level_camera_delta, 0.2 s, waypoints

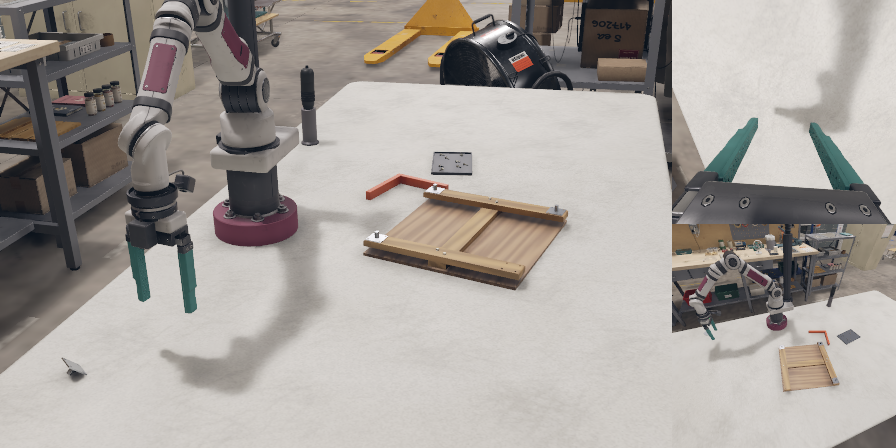R -270 564 1000, 0 100 -2, 89 -1 -46, 76. Camera 1419, -1 41 91, 100 4 0

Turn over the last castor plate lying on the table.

R454510482500498500500
